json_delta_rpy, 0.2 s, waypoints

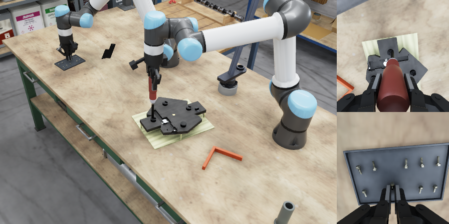R 502 -774 29, 0 -3 -100, 100 2 0, 6. L 501 -23 259, 0 -2 -100, -37 -93 1, 36. Camera 1241 849 1063, -53 -55 -64, -74 67 4

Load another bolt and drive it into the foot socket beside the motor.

{"right": {"position": {"x": 0.0, "y": 0.0, "z": -0.1}, "grip": 0.09}, "left": {"position": {"x": 0.0, "y": 0.0, "z": -3.6}, "grip": 0.31}}
